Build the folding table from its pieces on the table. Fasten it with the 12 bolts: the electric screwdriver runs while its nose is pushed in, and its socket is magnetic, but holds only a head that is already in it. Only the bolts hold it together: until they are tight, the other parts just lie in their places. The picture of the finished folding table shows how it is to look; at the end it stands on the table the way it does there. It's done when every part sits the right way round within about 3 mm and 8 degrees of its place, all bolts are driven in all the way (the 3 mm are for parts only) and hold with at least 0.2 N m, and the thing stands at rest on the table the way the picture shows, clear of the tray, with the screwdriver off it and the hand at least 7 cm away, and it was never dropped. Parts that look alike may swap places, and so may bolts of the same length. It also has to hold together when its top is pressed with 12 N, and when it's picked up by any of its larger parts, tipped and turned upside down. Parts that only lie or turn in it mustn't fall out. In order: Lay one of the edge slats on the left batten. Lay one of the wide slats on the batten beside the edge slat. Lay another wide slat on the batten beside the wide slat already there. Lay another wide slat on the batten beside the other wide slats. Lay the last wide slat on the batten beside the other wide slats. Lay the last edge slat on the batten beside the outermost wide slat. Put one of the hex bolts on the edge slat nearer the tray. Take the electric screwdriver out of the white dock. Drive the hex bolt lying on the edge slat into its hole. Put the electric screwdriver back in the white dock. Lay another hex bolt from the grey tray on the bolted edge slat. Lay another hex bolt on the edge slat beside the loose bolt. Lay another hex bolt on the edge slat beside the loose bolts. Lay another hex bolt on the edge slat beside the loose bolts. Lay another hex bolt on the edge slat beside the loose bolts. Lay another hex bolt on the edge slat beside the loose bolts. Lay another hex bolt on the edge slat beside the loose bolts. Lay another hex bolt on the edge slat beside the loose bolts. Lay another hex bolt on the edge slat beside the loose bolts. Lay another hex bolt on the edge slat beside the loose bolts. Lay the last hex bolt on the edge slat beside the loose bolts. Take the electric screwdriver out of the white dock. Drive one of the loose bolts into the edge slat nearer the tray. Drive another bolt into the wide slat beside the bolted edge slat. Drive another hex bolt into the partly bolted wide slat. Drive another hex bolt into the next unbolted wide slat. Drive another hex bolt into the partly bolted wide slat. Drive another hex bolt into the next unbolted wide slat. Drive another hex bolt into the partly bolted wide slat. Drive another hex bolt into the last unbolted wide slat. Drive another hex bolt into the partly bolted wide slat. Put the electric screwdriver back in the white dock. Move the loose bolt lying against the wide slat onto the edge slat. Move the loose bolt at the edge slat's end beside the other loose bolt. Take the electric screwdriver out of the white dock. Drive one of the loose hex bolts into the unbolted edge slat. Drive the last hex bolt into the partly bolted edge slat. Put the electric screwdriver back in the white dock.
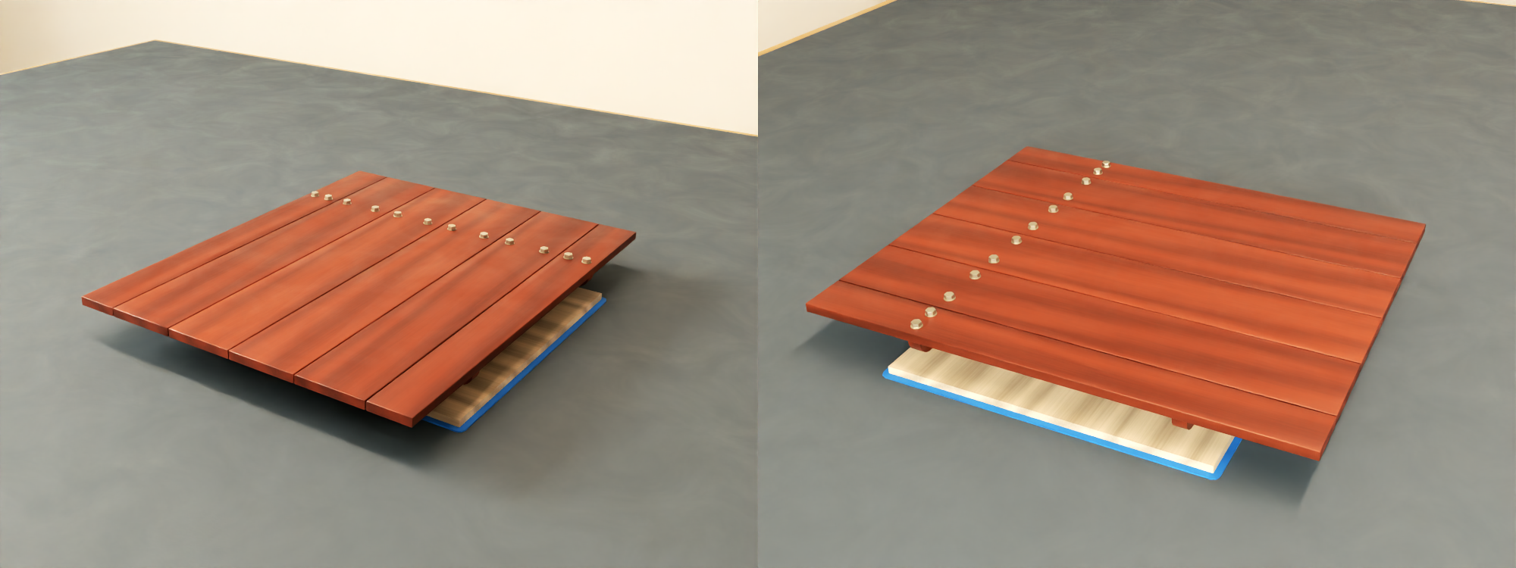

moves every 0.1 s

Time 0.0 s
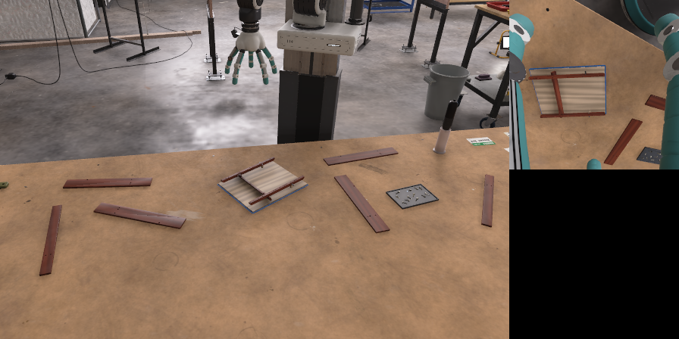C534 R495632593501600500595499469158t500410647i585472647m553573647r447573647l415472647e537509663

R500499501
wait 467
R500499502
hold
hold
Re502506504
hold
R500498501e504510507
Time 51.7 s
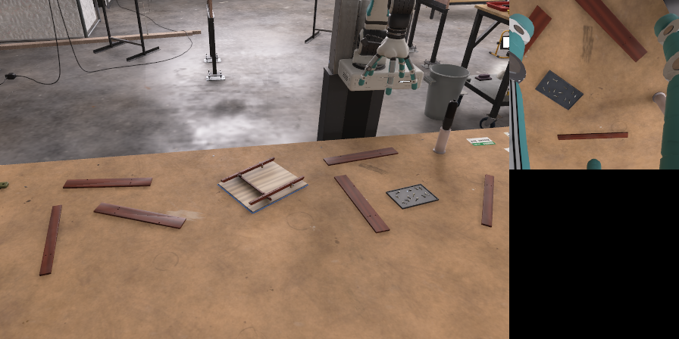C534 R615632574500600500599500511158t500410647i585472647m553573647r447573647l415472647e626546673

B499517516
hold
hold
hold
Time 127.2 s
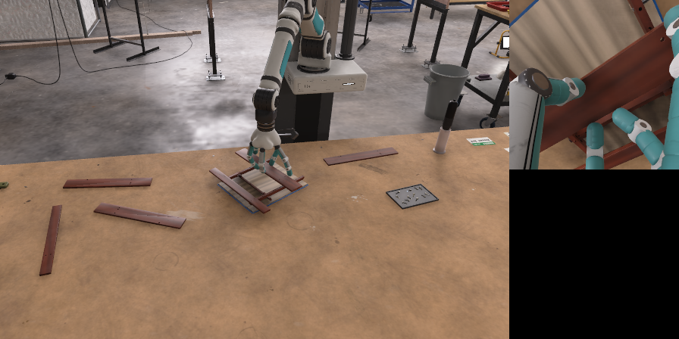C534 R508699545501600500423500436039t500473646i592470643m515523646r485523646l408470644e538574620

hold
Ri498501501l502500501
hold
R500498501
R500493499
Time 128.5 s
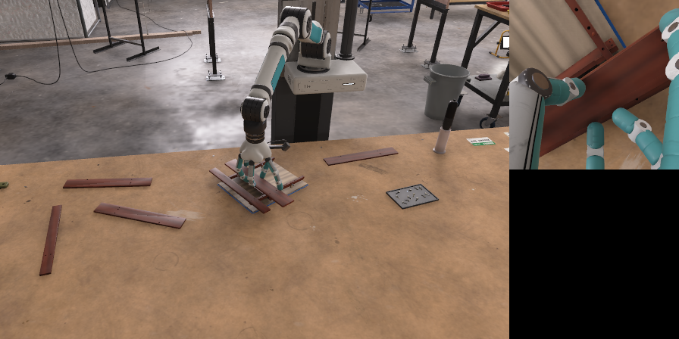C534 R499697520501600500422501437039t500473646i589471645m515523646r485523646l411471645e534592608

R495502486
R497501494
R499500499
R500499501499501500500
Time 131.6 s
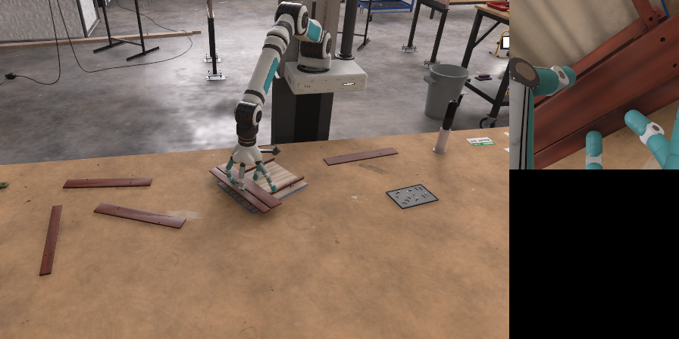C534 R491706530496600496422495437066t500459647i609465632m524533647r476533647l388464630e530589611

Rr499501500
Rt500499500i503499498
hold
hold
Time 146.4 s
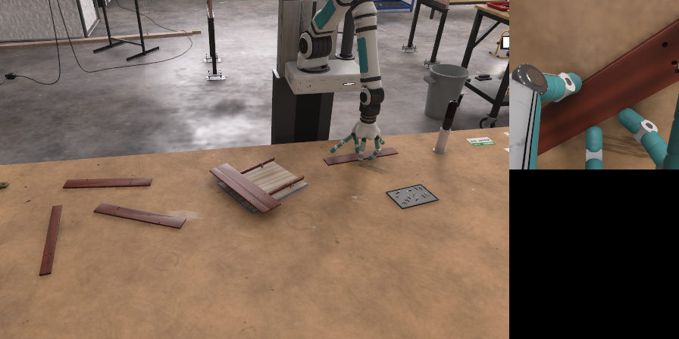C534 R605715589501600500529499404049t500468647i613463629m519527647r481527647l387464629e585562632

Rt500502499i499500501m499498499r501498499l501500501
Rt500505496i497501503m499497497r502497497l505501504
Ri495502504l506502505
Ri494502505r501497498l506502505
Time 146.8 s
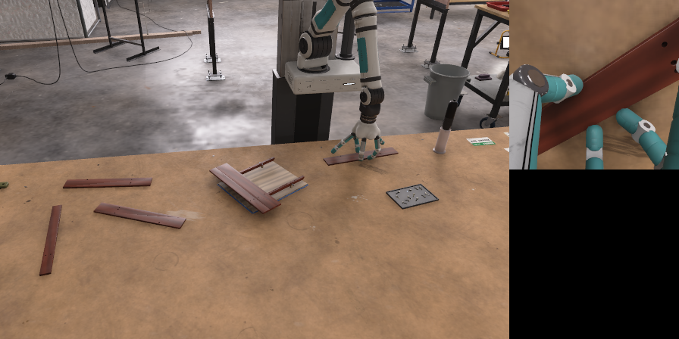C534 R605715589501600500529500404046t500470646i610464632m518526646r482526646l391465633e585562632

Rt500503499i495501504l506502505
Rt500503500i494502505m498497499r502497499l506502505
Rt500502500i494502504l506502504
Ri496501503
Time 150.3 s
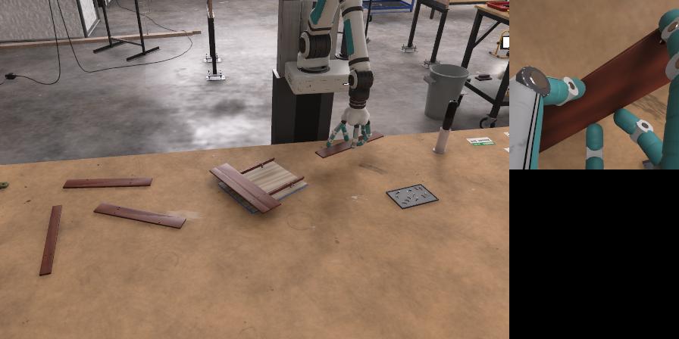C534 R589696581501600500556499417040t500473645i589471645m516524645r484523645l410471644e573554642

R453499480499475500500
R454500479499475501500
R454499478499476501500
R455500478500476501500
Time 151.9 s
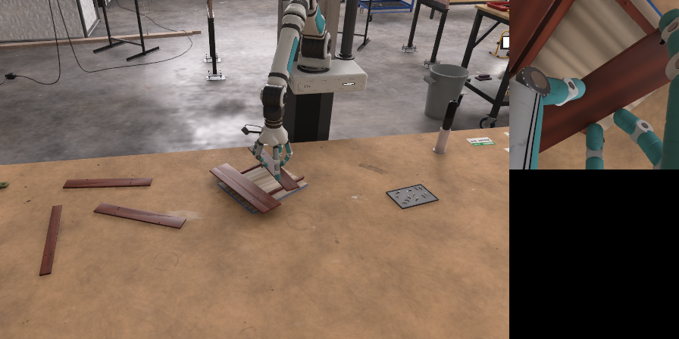C534 R512697545501600500588499547040t500472645i589471645m516524645r484523645l410471644e540572621

R466511484500482500500
R479515490499489500500
R492515496499495501500
R500513500
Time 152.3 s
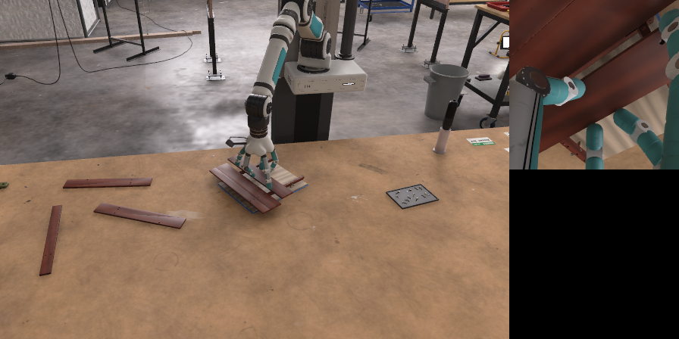C534 R502703540501600500578499563040t500472645i589471645m516524645r484523645l410471644e535580616

R502510500
R501506501
hold
hold
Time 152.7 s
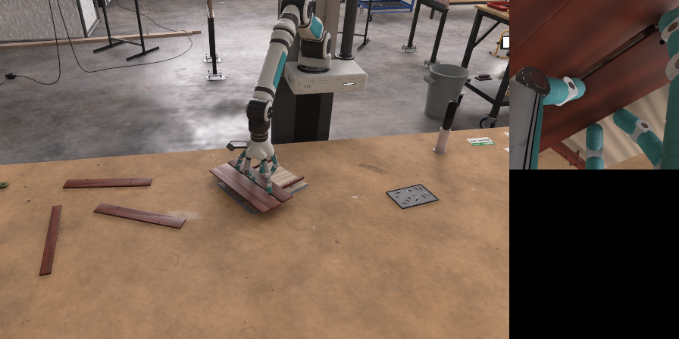C534 R502706540501600500578499563040t500472645i589471645m516524645r484523645l410471644e534582615

R501499501
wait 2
Rt500501499i505499498m501499500r500499500l496499498
R501498501t500493501i515495492m505505501r495505501l486496492
Rt500486501i515495491m509510501r492511501l483495490
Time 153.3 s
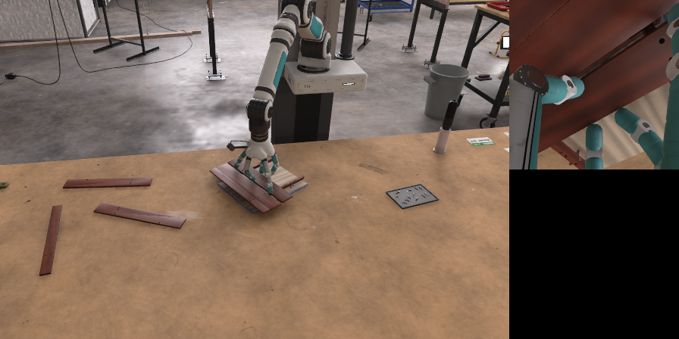C534 R502706540501600500578500563047t500468646i599468640m519526646r482525646l401468640e535582615

R501498501t500495501i513496491m502503501r498503501l484495489
R501493500500501500500t500498501m501502501r498502501l489496491
R501485500t500497500i506498495m502503500r498502500
R501480500t500492500m505506500r495506500
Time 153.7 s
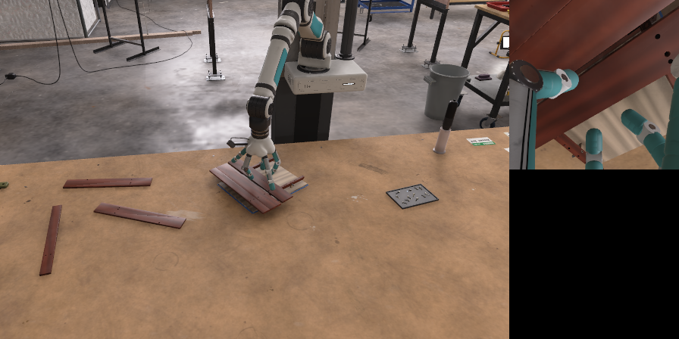C534 R503702540500600500578500562060t500461646i608465633m522531646r478530647l388463630e535580616

R502480501t500490500i504499496m506508500r494508500
R501486501t500490500i504499496m506509500r493509500
R501494501t500491500m506509500r494509500
Rt500494500m504506500r496506500
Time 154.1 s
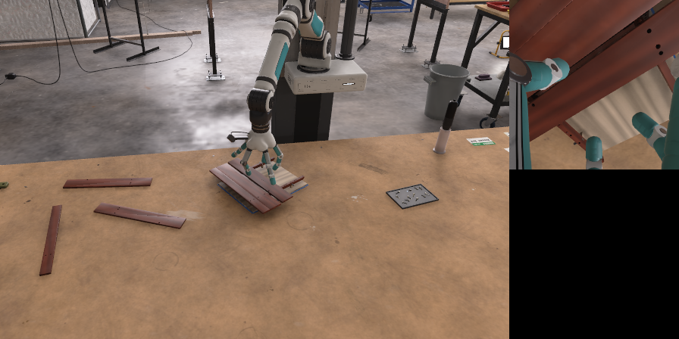C534 R503698540501600500578500562085t500449646i609465633m530541646r470541647l387463629e536577617

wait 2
Rt500499500
Rt500495501m503504501r497504501
Rt500484503m510513503r490513503
Rt500474502m514519502r486520502
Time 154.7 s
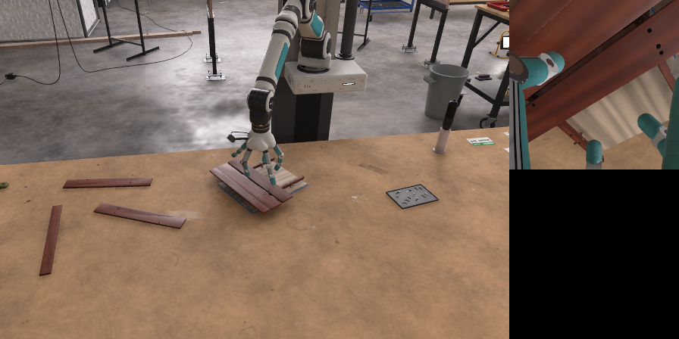C534 R503698540501600500578499562102t500441648i609465633m535548648r465548648l387463629e536577617

Rt500471499i502499498m518524499r482525499
Rm513518497r487518497
Rt500488497
Ri504499496
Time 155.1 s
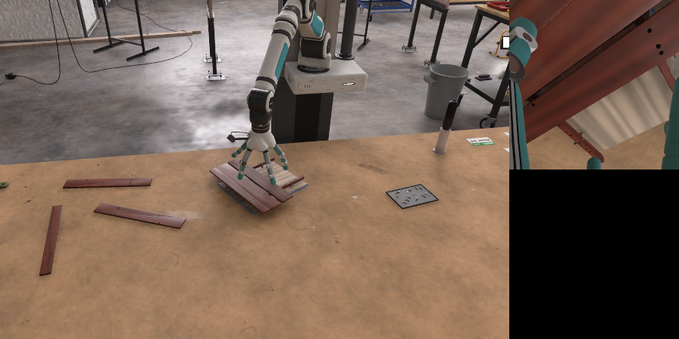C534 R503698540501600500578499562158t500412647i609465633m552571647r448572647l387463629e536577617

Rt500498499
hold
R500499501499500500500t500506500m499499500r501499500
R500499501498500502500t500507501m497496500r503496500
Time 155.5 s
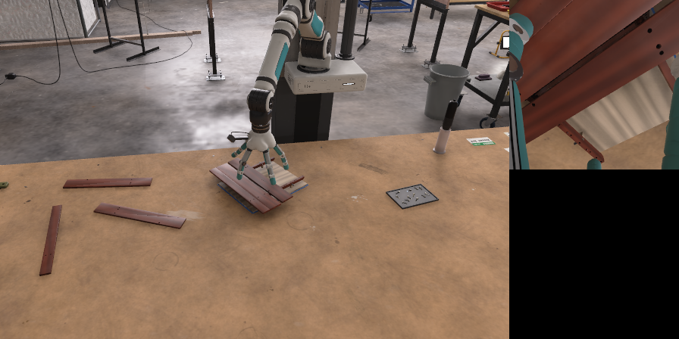C534 R503698540501600500578500562158t500411646i609465633m552572647r448572647l387463629e536577618

R501500502497500504500t500507500m496495500r503495500
R502501502494500507500t500504500m495493500r504494500
R502502503492500510500t500504500m497496500
R503501504491500512500t500506500m497495500r504495500
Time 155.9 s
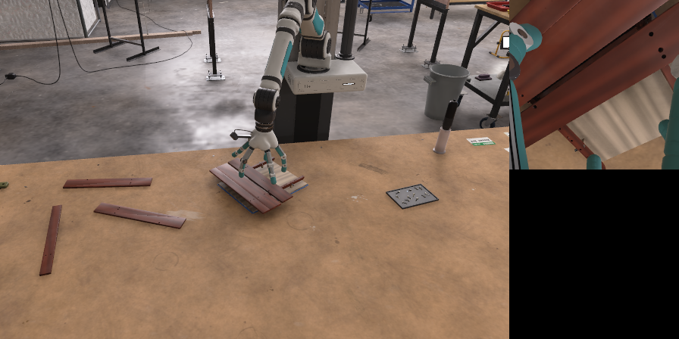C534 R503699540491599492578512561145t500419647i609465633m547564647r452565647l387463629e539573620

R503502504491500512500t500508500m496494500r505494500
R503503503490500513500t500508500m494492500r506492500
R503503503490500513500t500507500m494491500r506492500
R504503503491499511500t500506500m493491500r506491500
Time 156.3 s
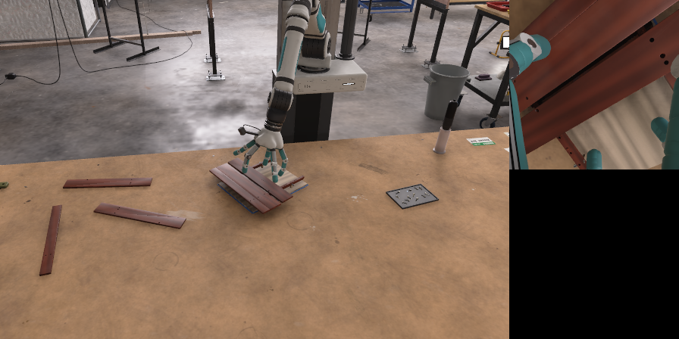C534 R504700541473594479574534558124t500429647i609465633m541556647r459557647l387463629e544569623

R503502502492500509500t500506500m493491500r506491500
R502502502493500508500t500506500m493491500r506491500
R501501501495500506500t500507500m493491500r506491500
R500500501497500504500t500508500m497496500r503496500
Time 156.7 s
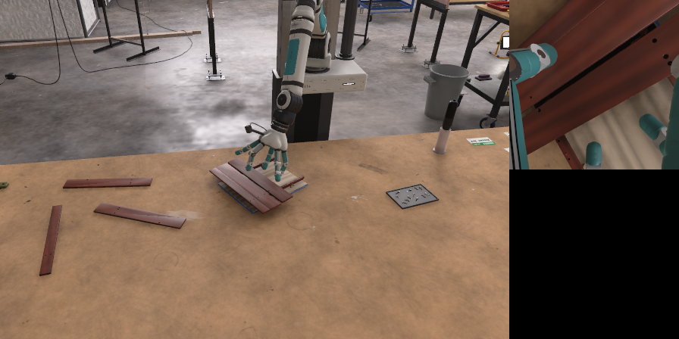C534 R505701541463588470569548554101t500437647i609465633m533545647r466546647l387463629e546568623

Rt500508500m497496500r503496500
Rt500508500r503497500
R500499501t500504500r503497500
Rt500505500m497496500r503496500
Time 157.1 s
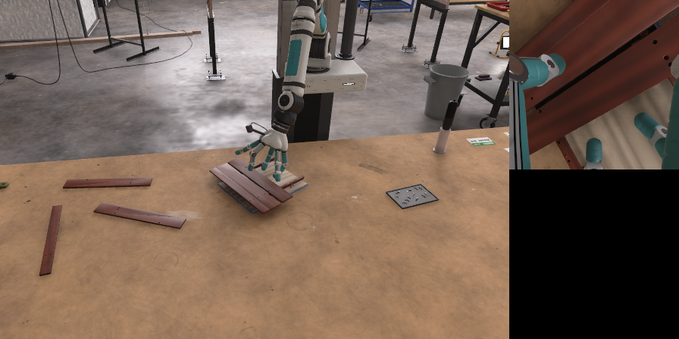C534 R505701541462587469568550554088t500446647i609465633m530542647r470542647l387463629e547568623

Rt500505500m497496500r503495500
Rt500505500m497496500r503495500
Rt500505500m498497500
Rt500501499r501499499
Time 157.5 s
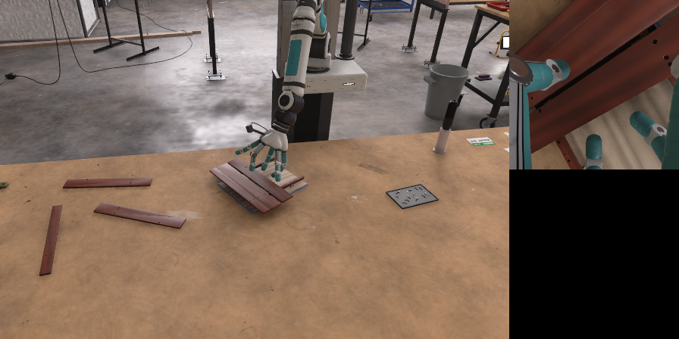C534 R505701541462587469568550554076t500453647i609465633m527537647r473537647l387463629e547568623

Rt500505499i503499498m497496499r503496499l501501501
Rt500508498i499500501m495493498r505493498l505502504
Rt500509498i495501504m495493498r505493498l507502506
Rt500508499i494502505m495494497r505493496l506502505
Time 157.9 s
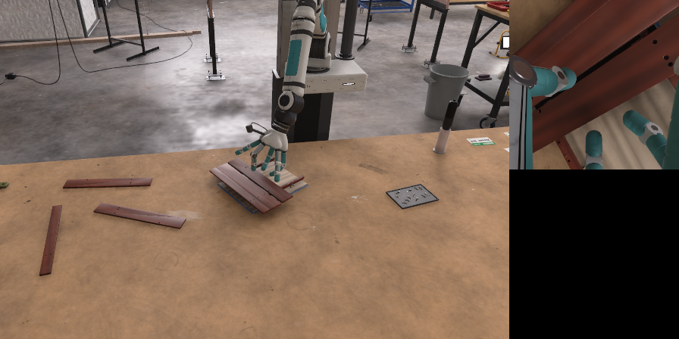C534 R505701541462587469568550554060t500461645i607465634m522530645r478530645l393465634e547568623

Ri494502505m497496496r503496496l506502505
Rt500503500i494502505l506502505
Rt500502499r501499498l506502504
Rl506502504
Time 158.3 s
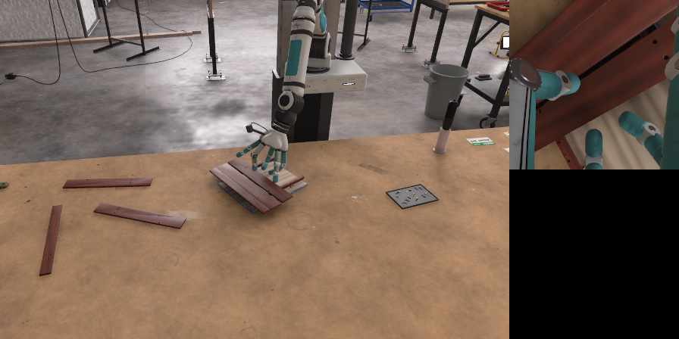C534 R505701541462587469568550554051t500466644i600467640m519527641r481526641l401468640e547568623

Rt500501499m500499499
Rr500500499l505501503
Rl504501502
Rt500500499m500500499r500500499
Rl503501501
Rt500501499l503501502
Rm500500499r500500499l504501502
Rl503501501
Rl501501500
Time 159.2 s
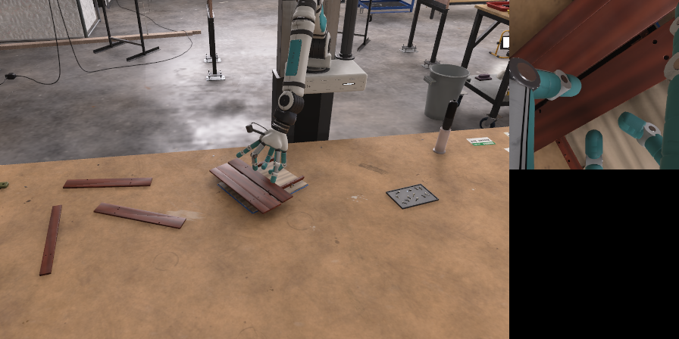C534 R505701541462587469568550554049t500467642i600468640m519526639r481526639l410471645e547568623

Rt500495498i513496489m503505501r497505501l477493484
Rt500496497m503505500r497504500
Rt500501493m500501496r500501496
Rt500505492m498498494r502498494
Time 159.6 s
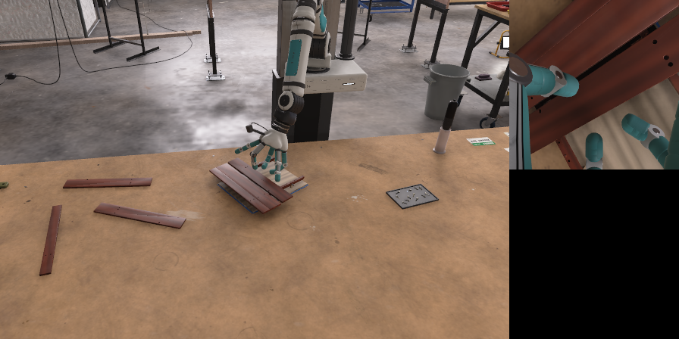C534 R505701541462587469568550554053t500466636i612464630m520529637r480528637l388464630e547568623

Rm498497495r502497495
Rt500501500i499500500m500499500r500499500l501500500
Rt500501501i496501503m499498500r501498500l504501504
Rt500504499i494502505m497496499r503496499l506502505
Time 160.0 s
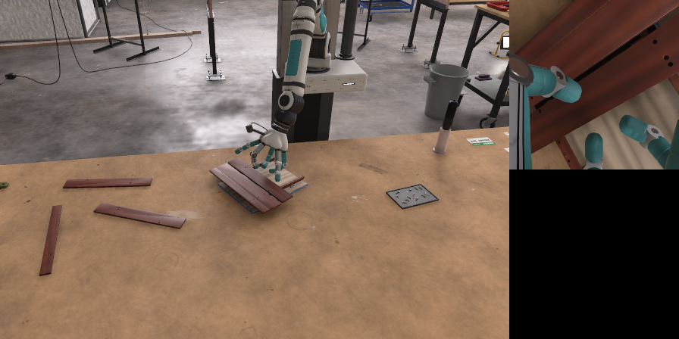C534 R505701541462587469568550554047t500469634i610464631m519526635r481526634l389464631e547568623

Ri494502505l506502505
Rt500503498i494502505m497496497r503496497l506502505
Rt500497500i505498496m501502499r499502499l494498495
Rt500496501m501501500r499501500
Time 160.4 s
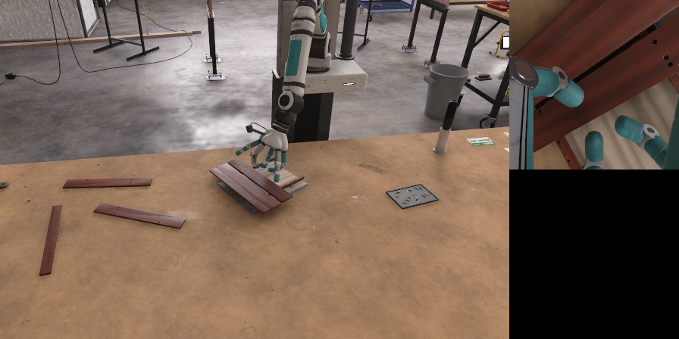C534 R505701541462587469568550554042t500470632i609465633m517524632r483523632l391465633e547568623

Rt500499501
Rt500501500i501500499m499498499r501498500l498500498
Rt500503498i497501503m497496498r503496498l502501502
Rt500501500i501500499m500499500r500500501l499500499
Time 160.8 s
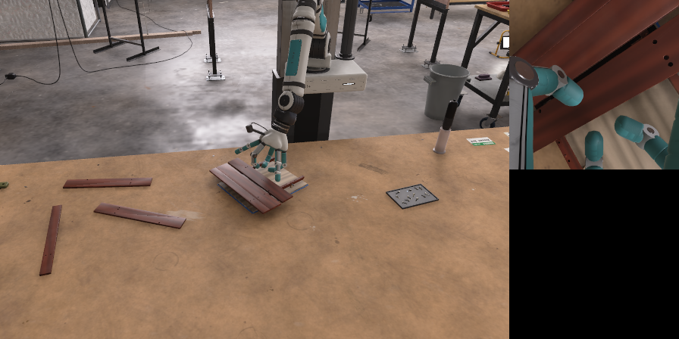C534 R505701541462587469568550554039t500471632i611464631m516522632r484521632l388464630e547568623

Rm501501501r499501501
hold
Ri503499497
Rl498499498
hold
R500500501
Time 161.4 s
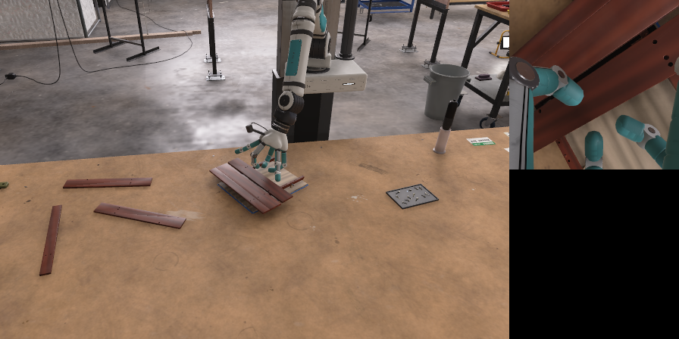C534 R505701541462587469568550554041t500471633i611464631m517523633r483523633l387463629e547568623

R500505501
R500513501
R500518501
R500520502
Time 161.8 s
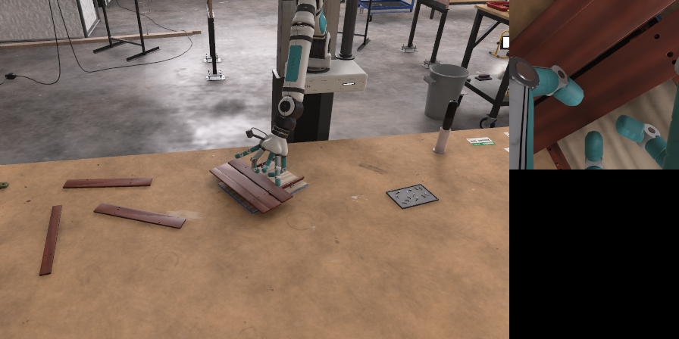C534 R505707541462587469568549554041t500471633i612464630m517523633r483523633l387463629e546570621

R499517501
R496513499
R494507496
R493503495
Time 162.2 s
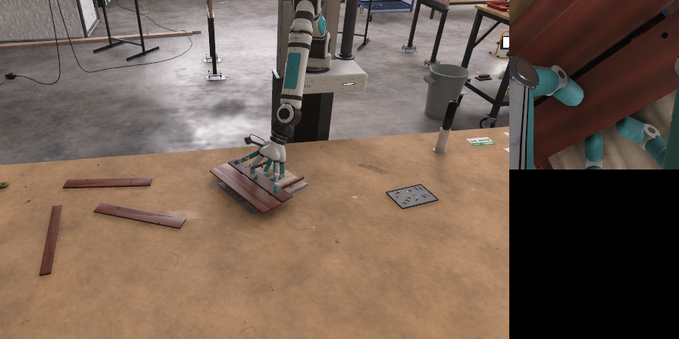C534 R503712540462587469568549554041t500471633i612464630m517523633r483523633l387463629e544575617

R492500495
R492498495
R494494496
R497491497
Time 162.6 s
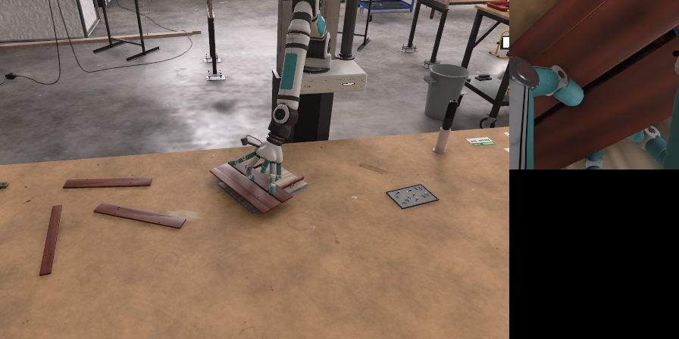C534 R500711538462587469568549554041t500471633i612464630m517523633r483523633l387463629e543576616

R498489498
R498489499
R497489499
R496490498
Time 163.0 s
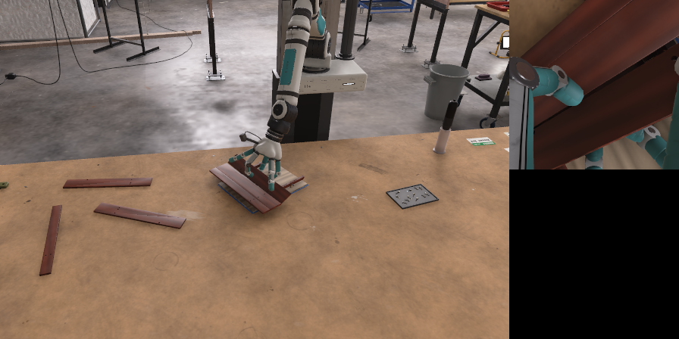C534 R499707537462587469568550554042t500471633i612464630m517523633r483523633l387463629e543574618

hold
R499497500
hold
hold
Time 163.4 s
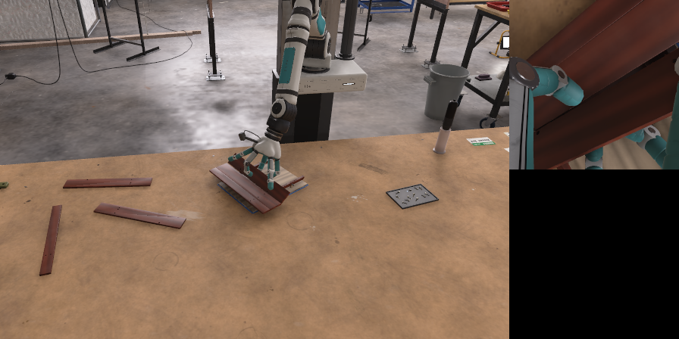C534 R499706537462587469568550554042t500471633i612464630m517523633r483523633l387463629e543573619

hold
Rt500502500i501500499m499499500r501498500
Rt500506500m497496500r503496500
R501499501
R501498502t500505500i502499498m497496500r504496500
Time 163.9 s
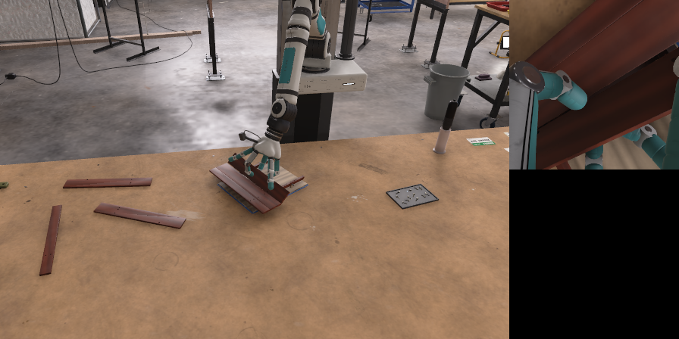C534 R499706537462587469568550554033t500476633i610464631m515520633r485520633l387463629e543573619

R502498502t500504500m497496500r503496500
Rt500504500m497496500r503495500
R501499502t500504500m497496500r503495500
R501499502t500504500m497496499r504495499
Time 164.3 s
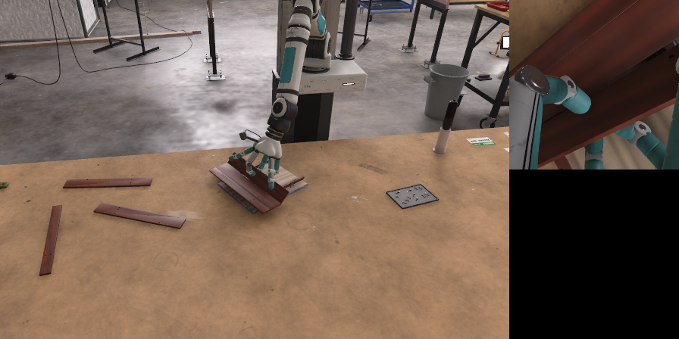C534 R499706537462587469568550554022t500482633i612464630m512516633r489515633l387463629e543573619

R501498502t500505500m497495499r504495499
Rt500505500m497496500r504495499
Rt500505500m497496500r503496500
Rt500505500m497496500r503496500
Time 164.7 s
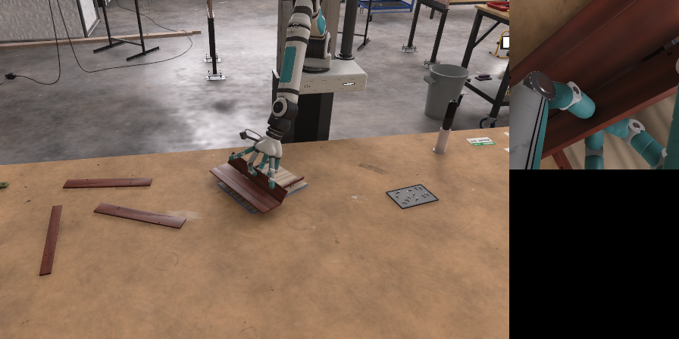C534 R500705537462587469568550554009t500488633i612464630m508511633r493510633l387463629e544573619

Rt500505500m497496500r503496500
Rt500505500m497496500
Rt500501499m499499499r501499499
Rt500503497m498498497r502497496l501500501
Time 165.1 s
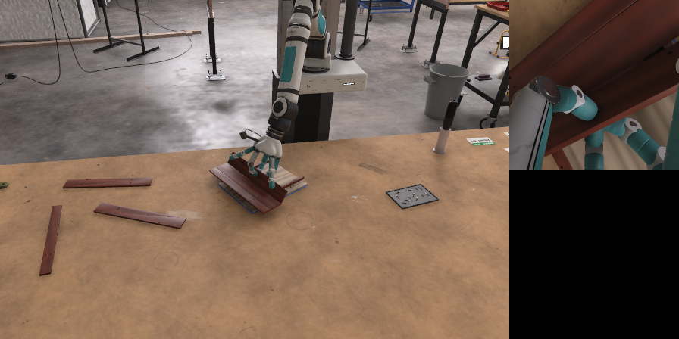C534 R500705537462587469568550554005t500491633i612464630m507509634r494508634l387463629e544572619

Rt500505496i497501502m497496496r504495495l504501504
Rt500506496i494502505m496495496r504494495l508502507
Ri492502506l507503506
Ri495502504l507502505
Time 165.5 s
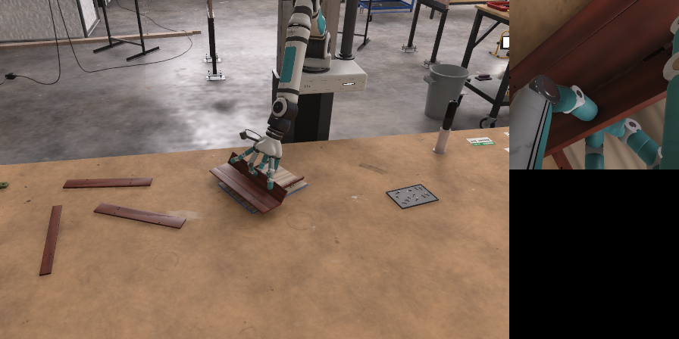C534 R500705537462587469568550554004t500491633i601467639m506509633r494509634l394466636e544573619

Ri498501502l506502505
R501494501l506502504
R501487501i500500499l506502504
R501483501499504497500l503501502
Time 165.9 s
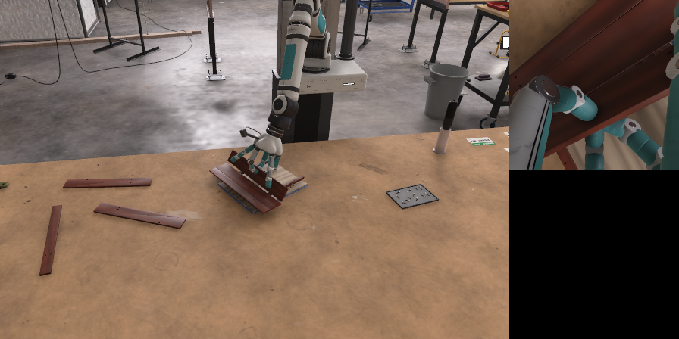C534 R500702537462587469569549553004t500491633i599468640m506509633r494509634l404469643e544571620

R500483500498511493500i498501501
R498487499497518489500i494502504m497495496
R497491500497523486500i493502504
R497492500496526485500i495501503
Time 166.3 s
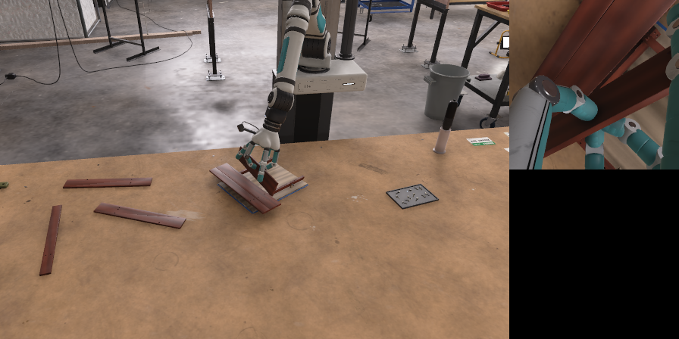C534 R499698537469592475588538529004t500491633i594470643m506509633r494508634l404469642e543569622

R498493500497528485500t500506495
R499493499498528486500i498501501r503494495
R499494499499528486500i499501500
R498494500500529487500m498495496
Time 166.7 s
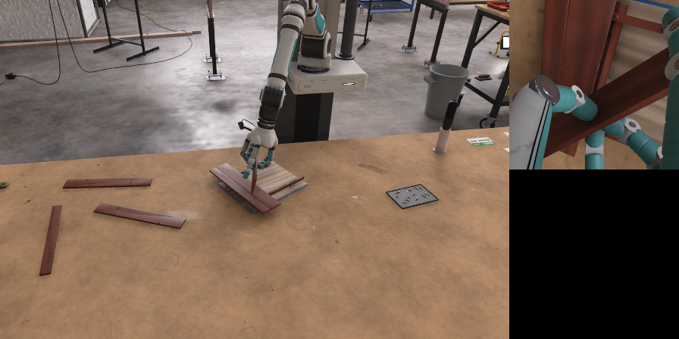C534 R499695537480597483598518489004t500491633i591471644m506509633r494508634l404469642e541571622

R498493500501529488500i498500500
R498492499501529488500i498500501
R498493499502529489500
R498494500503529490500
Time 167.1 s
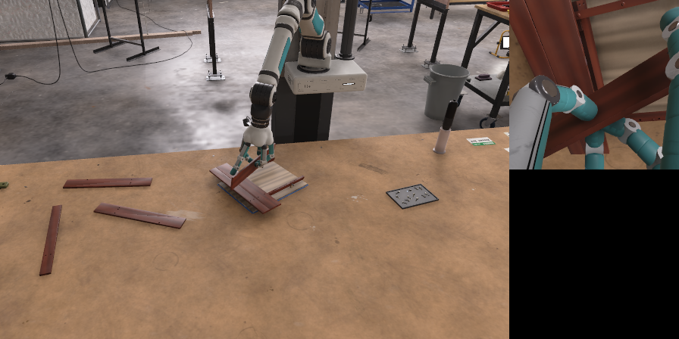C534 R498693536491599492585504448004t500491633i590471645m506509633r494508633l404468642e538574620

R498494500503530491500
R498496500502530494500
R499497500500531497500
R500500500497531500500
